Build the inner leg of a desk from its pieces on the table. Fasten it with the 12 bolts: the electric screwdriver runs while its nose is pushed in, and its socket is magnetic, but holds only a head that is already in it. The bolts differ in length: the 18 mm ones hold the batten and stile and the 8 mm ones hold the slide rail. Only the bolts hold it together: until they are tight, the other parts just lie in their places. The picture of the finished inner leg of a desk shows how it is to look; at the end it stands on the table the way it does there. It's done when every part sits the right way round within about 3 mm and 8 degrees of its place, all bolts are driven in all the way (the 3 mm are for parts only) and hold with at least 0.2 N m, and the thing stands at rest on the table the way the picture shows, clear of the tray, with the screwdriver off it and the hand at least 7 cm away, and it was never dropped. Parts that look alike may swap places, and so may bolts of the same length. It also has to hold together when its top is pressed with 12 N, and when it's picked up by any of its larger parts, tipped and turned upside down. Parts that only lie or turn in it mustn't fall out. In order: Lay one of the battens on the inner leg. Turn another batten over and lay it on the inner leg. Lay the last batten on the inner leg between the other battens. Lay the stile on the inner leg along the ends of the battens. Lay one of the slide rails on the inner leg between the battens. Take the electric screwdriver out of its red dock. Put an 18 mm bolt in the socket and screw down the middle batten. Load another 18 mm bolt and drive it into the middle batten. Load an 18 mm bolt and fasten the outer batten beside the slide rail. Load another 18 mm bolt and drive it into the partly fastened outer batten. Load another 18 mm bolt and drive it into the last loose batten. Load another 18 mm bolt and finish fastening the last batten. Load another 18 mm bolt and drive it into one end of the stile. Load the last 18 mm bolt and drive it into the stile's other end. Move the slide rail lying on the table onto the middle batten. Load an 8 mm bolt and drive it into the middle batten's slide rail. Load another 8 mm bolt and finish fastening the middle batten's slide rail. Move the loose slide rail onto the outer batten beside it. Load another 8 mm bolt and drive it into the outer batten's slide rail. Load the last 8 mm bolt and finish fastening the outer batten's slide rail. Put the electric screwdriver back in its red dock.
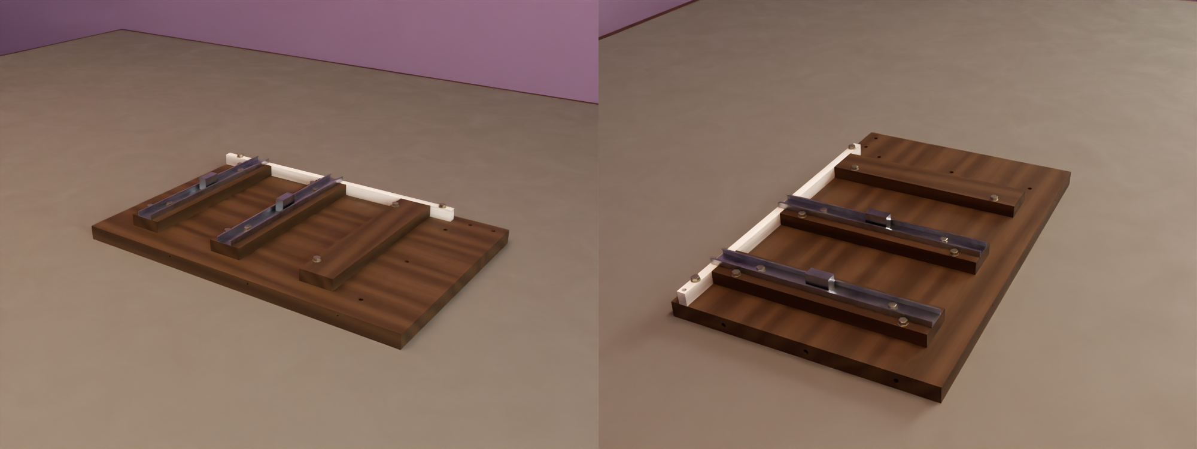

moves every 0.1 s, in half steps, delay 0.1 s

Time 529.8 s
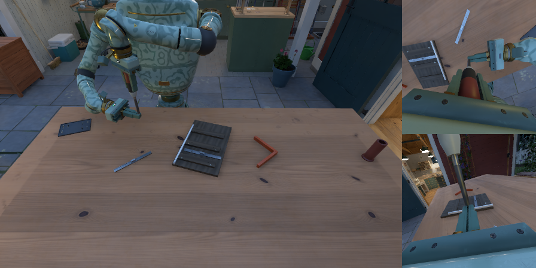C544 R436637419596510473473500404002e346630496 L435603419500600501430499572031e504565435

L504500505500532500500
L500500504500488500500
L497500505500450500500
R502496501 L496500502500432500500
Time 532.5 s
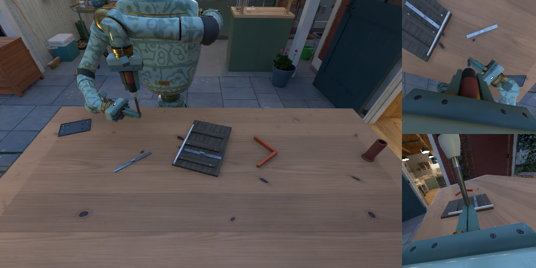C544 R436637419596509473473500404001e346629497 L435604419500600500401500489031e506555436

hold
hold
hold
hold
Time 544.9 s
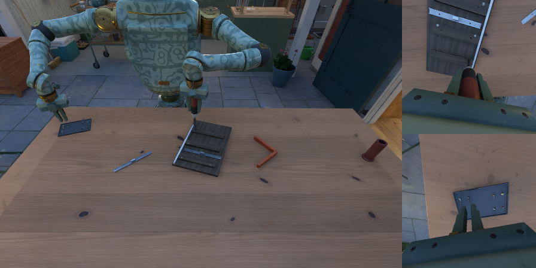C544 R330663441500600500593500537011e314578505 L494638430499600500404499527031e563585455

hold
R500500500 L502508501
hold
hold
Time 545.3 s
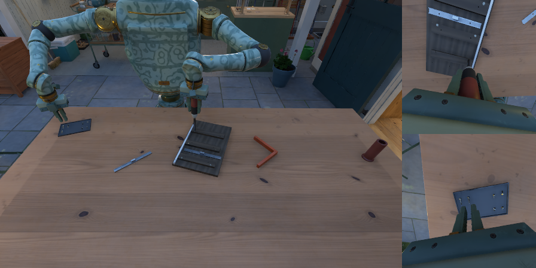C544 R330663441500600500593500537011e314578505 L494638430499600500404499527031e563585456

hold
hold
hold
hold
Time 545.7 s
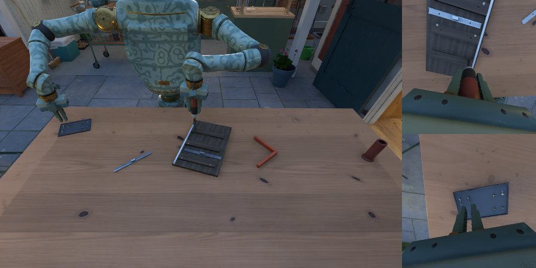C544 R330663441500600500593500537011e314578505 L494638430499600500404499527031e563585456

L500508500
hold
hold
L502508501
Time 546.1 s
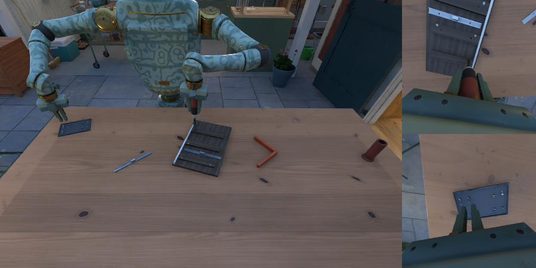C544 R330663441500600500593500537011e314578505 L494639429499600500404499527031e562585455

hold
hold
hold
L500508500
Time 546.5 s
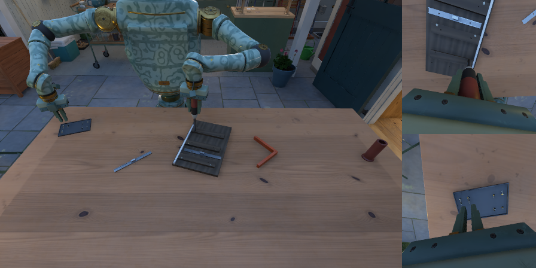C544 R330663441500600500593500537011e314578505 L494639430499600500404499527031e563585456

hold
L502508501
L502508501
hold
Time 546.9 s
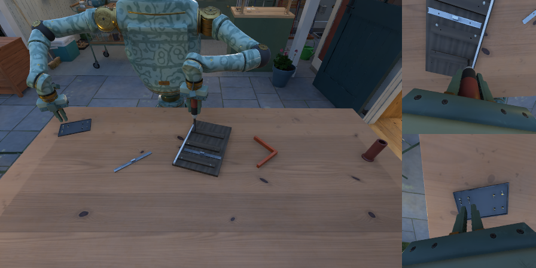C544 R330663441500600500593500537011e314578505 L494639430499600500404499527031e563585456

hold
L500510500
hold
R500506500500502500503
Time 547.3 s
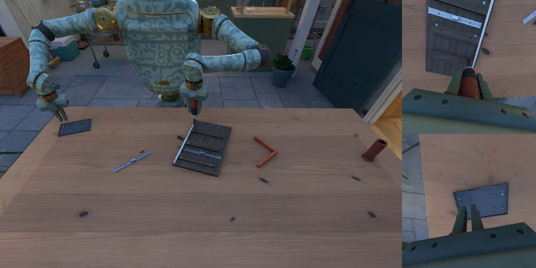C544 R330663441500600500593500537011e314578505 L494639430499600500404499527031e562586456

R501520498500506500500 L502508501
R503534499500510500495
R501542498500510500500
R501540498500508500500 L500510500
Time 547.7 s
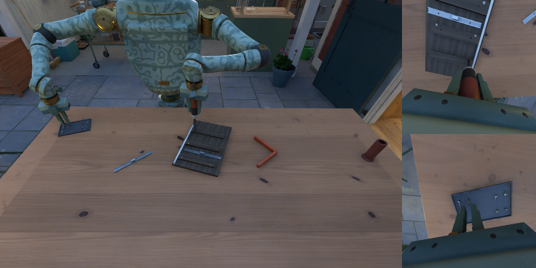C544 R330670441500600500595500532008e315583504 L494639430499600500404499527031e562586456

R500528500
R501514503
R501506503 L502508501
R500502500
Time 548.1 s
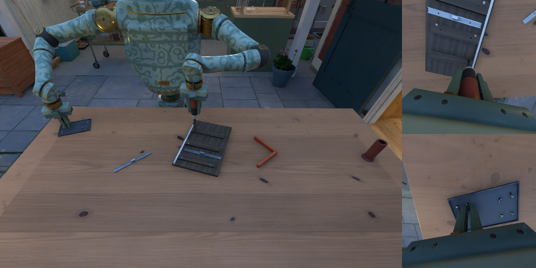C544 R330674441500600500595500530008e316585504 L494639430499600500404499527031e562586456

hold
L500510500
R500500500
hold
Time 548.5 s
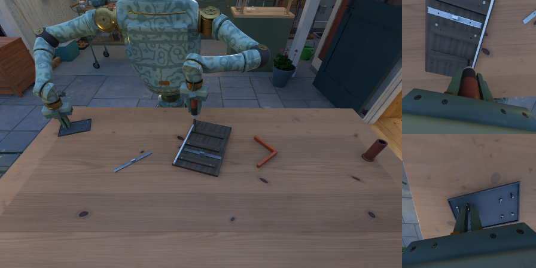C544 R330674441500600500595500530008e316585504 L494640430499600500404499527031e562586456

hold
R500500500500500500492 L502508501
hold
hold
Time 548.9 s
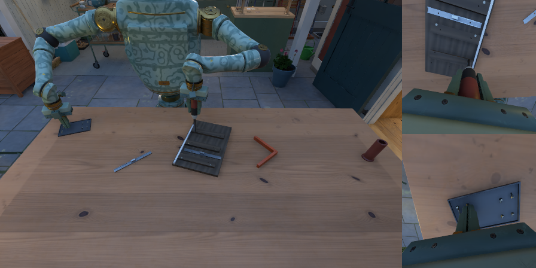C544 R330674441500600500595500530002e316585504 L494640430499600500404499527031e562586456

L500508500
L500510500
hold
hold
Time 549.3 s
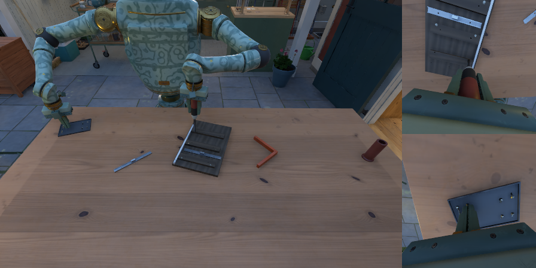C544 R330674441500600500595500530002e316585504 L494640430500600500404500527031e562586456

hold
hold
hold
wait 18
R500496500
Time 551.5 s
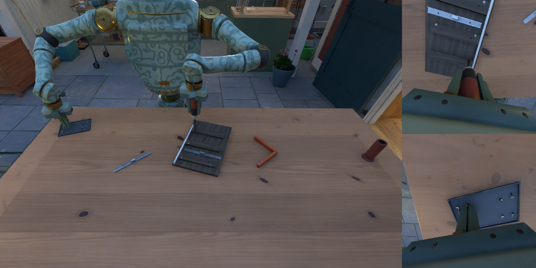C544 R330674441500600500595500530002e316585504 L494640430499600500404499527031e562586456

R500484500
R503468499
R507450497499494497500
R515442495499486494500
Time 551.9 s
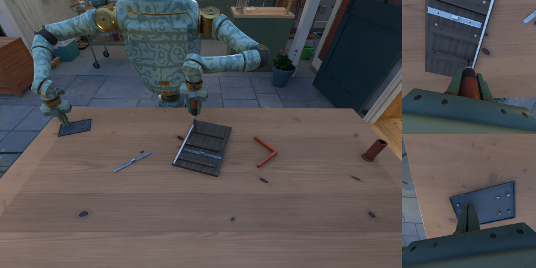C544 R331668441501600500595500532002e315581505 L494640430499600500404499527031e562586456

R529454494496468488500
R545470492493452484500
R551482489490444482500
R555486487485442482500
